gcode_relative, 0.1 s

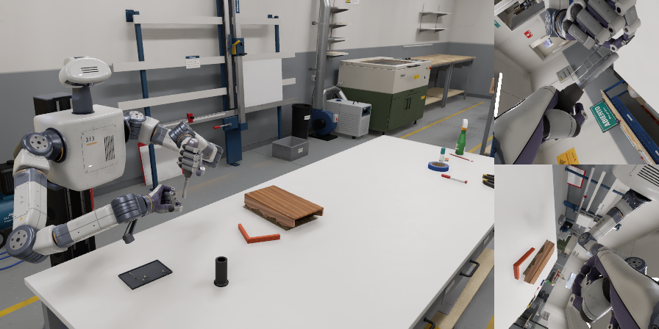R 562 -43 233, 58 78 -24, -80 60 0, 0, tips 18 41 106, 19 54 107, 7 44 66, -10 42 58, -22 40 53. L 637 -16 369, 98 -1 -19, 1 100 4, 0, tips 35 -64 103, 20 -39 66, 5 -37 67, -9 -31 65, -21 -30 63. Base. Camera 1391 -1005 815, -50 80 -33, 85 53 3

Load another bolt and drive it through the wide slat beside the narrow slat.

T1 G91 G1 X0.3 Y2.6 Z1.1
T2 G91 G1 X0.0 Y-0.2 Z-1.5 A0.3 B0.3 C0.0 S0.0
